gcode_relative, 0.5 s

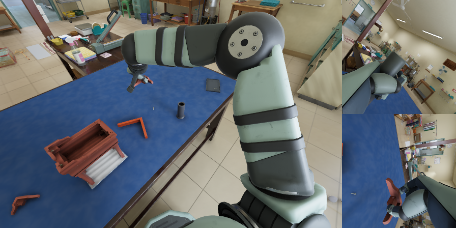R 632 -110 1023, 24 -44 -87, 89 46 1, 13, tips 12 21 104, 13 56 105, 5 38 53, -8 36 46. L 591 306 1213, 17 -98 5, -99 -17 -3, 0, tips 29 -55 86, 16 -31 59, 5 -30 58, -8 -27 53. Base. Head -23 48. Camera 129 -31 1358, 62 -26 -75, -38 -92 0

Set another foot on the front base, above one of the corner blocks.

T1 G91 G1 X0.0 Y1.0 Z0.1 A-0.2 B0.0 C0.1 S0.0
T1 M100 (thumb) 0.2 2.3 -1.2
T1 M100 (index) 0.4 -2.4 -1.5
T2 G91 G1 X0.0 Y0.9 Z-0.2
M100 (base) -60.0 128.9 0.0
